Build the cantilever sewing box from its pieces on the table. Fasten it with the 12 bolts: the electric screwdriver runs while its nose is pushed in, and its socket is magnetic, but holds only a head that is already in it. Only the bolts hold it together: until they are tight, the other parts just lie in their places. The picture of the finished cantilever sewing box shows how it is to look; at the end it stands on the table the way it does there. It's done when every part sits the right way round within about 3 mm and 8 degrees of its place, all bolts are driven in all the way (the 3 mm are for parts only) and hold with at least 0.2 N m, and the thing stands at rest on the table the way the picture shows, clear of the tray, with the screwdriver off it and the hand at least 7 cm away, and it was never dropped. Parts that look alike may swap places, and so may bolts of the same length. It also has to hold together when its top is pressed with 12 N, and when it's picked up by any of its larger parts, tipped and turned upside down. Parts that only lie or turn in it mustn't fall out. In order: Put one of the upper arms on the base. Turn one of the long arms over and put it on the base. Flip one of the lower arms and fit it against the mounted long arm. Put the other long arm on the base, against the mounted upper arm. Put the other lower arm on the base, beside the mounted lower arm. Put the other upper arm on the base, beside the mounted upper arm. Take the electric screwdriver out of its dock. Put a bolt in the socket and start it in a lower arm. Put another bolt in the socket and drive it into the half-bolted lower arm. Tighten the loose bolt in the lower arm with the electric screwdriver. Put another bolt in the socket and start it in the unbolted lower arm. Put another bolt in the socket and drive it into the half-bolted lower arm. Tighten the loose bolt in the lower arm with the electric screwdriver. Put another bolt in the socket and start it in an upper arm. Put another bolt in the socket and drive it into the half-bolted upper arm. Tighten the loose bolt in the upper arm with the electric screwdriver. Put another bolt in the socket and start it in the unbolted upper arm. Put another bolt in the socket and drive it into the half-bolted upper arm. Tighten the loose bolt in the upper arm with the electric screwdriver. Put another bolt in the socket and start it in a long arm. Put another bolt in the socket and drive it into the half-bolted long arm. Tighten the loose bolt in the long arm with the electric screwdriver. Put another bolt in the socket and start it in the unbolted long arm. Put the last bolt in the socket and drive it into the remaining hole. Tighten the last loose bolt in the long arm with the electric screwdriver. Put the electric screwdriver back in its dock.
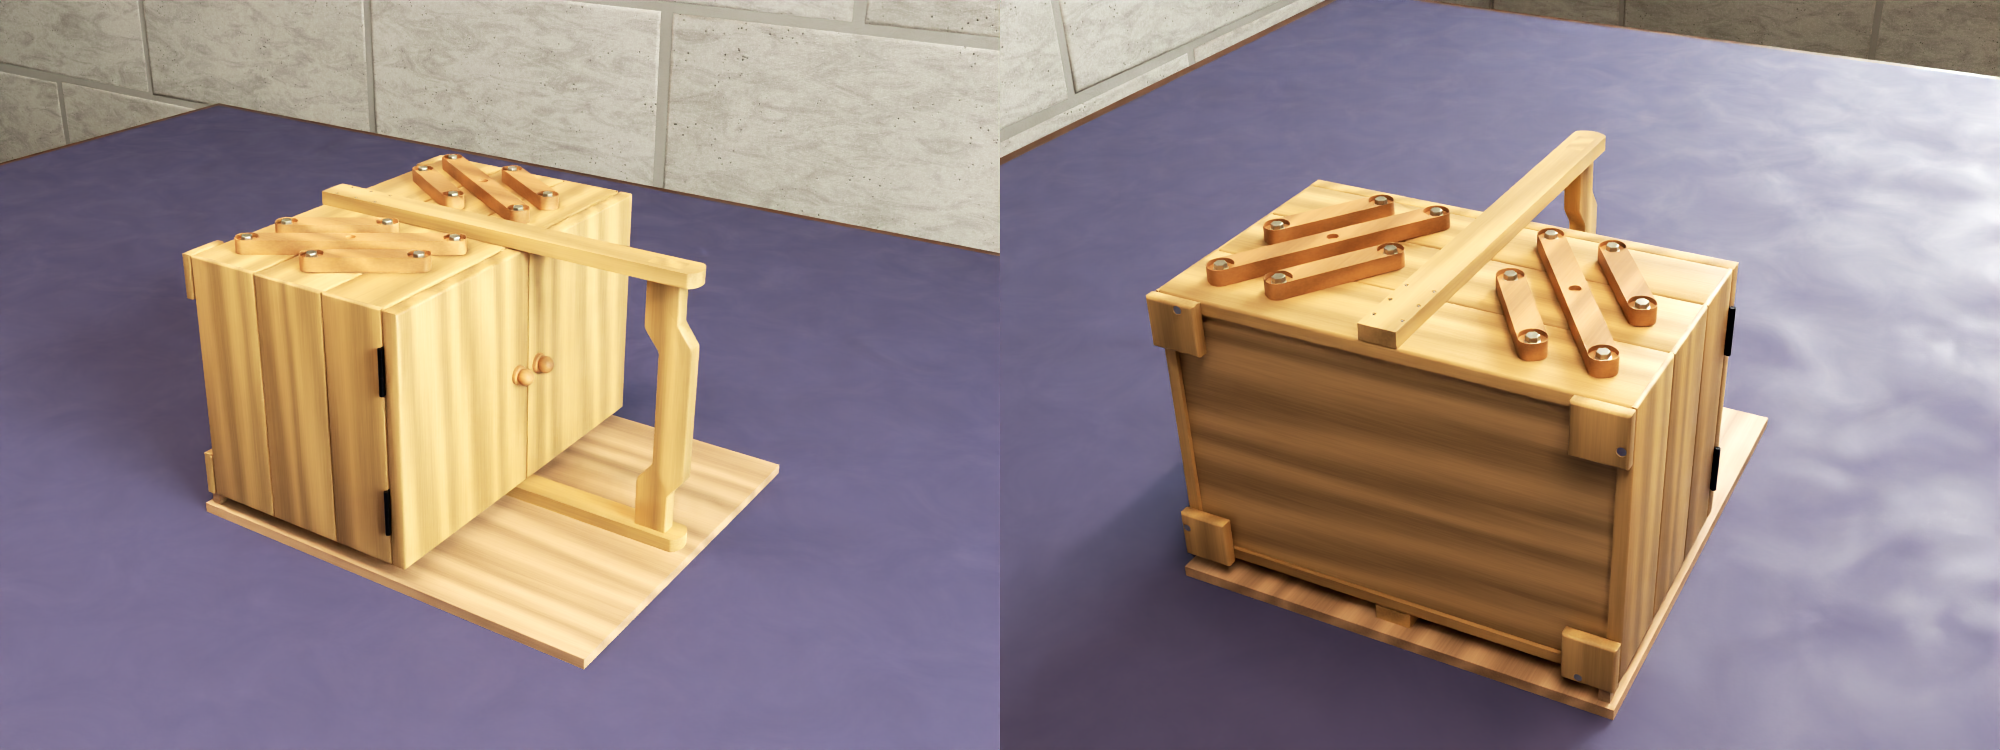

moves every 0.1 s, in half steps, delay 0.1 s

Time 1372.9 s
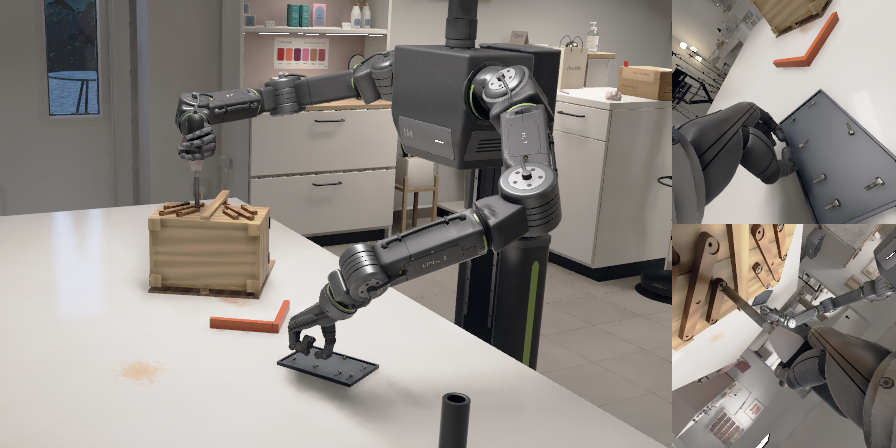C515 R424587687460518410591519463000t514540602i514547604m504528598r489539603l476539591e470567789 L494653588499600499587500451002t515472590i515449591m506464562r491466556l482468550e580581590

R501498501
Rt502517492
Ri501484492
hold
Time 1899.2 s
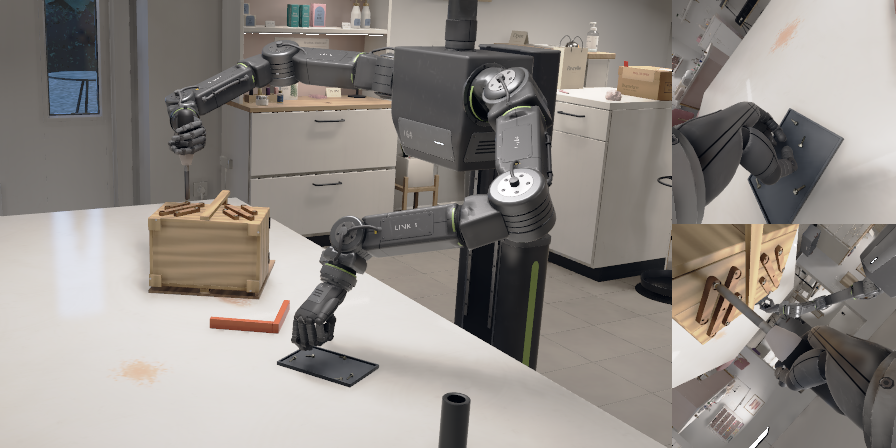C515 R417586699460517410591516462000t513539602i517547604m505528597r489539603l476540591e468547790 L496653599510600500575493566002t515472590i515449592m505464562r492466556l482467550e580584591

L506500500500484517500
hold
hold
Rl500499500 L503498500499498501500
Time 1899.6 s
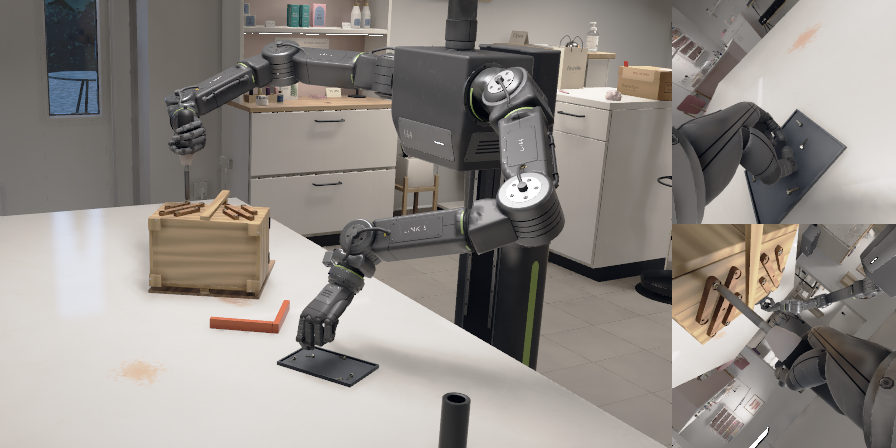C515 R417586699460517410591516462000t513539602i517547604m505528597r489539603l477539591e468547790 L496653598501600500569499572002t515472590i515449592m505464562r492466556l482467550e581585592

L503498500
hold
hold
hold
hold
hold
hold
hold
hold
hold
Rt498511496
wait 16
L501500501
hold
L498502504
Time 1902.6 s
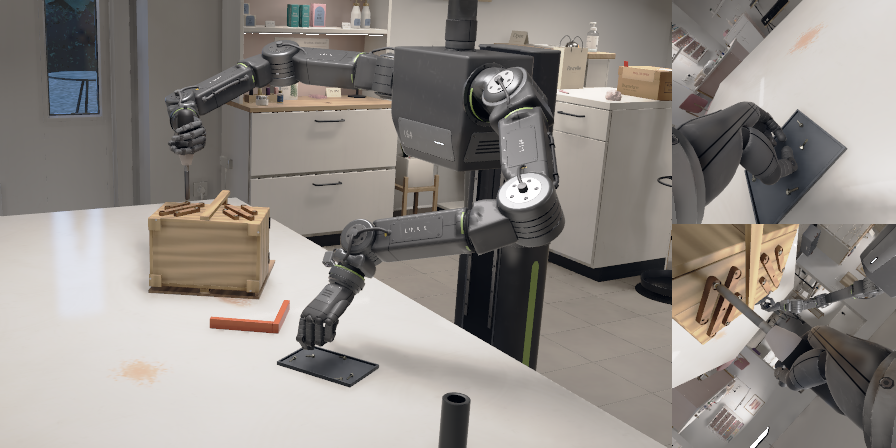C515 R417586699460517410591516462000t513538602i517547604m505528597r489539603l476540591e468547790 L496653599500600500569500573002t515472590i515449592m505464562r492466556l482467550e581586592

L497504506500502500500e489500500
L496506507
L496506507
Rl501498499 L496506507501502501500
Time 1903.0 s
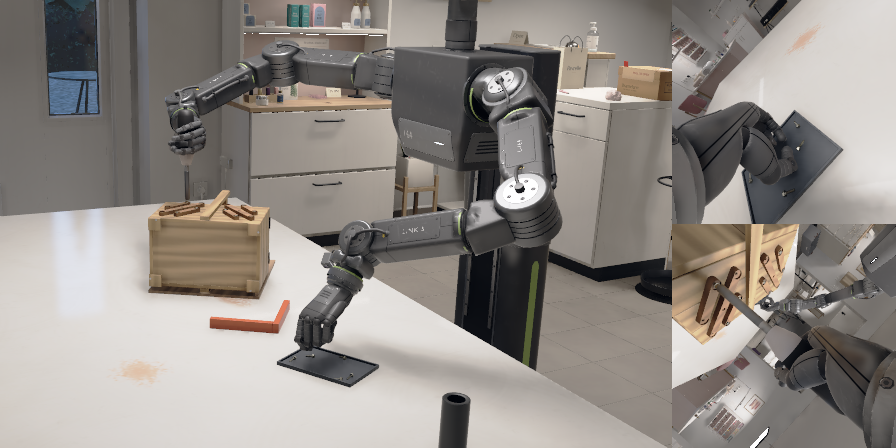C515 R417586699460517410591516462000t513538602i517547604m505528597r489539603l476540591e468547790 L495654599501600500569500572002t515472590i515449592m505464562r492466556l482467550e580586592

L496506507
L496508507500502500500
L496508507500502500500
Rl500499500 L496506507
